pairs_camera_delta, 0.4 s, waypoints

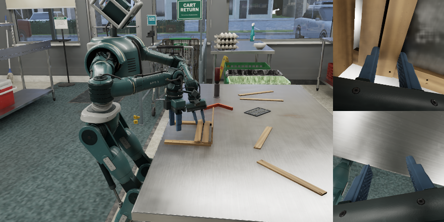R 37 59 1272, 2 94 33, 38 29 -88, 56. L 190 58 1716, 26 93 27, -95 19 24, 30. Base. Camera 631, -2 -95 -32

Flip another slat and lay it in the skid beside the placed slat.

L: position x=+1 y=+3 z=+1 rotation rx=-0.1 ry=+0.0 rz=+0.0 grip=+15 | base forward=+0 left=+0 turn_left=+0.0
